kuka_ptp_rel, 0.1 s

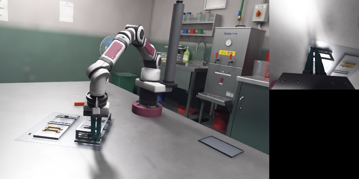R joints -33 61 65 -27 76 134, 416 238 34, -10 -17 -98, 86 -51 0, 4. Camera 711 862 376, -57 -79 -22, -82 56 10

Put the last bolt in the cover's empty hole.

PTP_REL {A1 -0.03, A2 0.21, A3 -0.16, A4 0.03, A5 -0.07, A6 0.06}
GRIP(0.1)
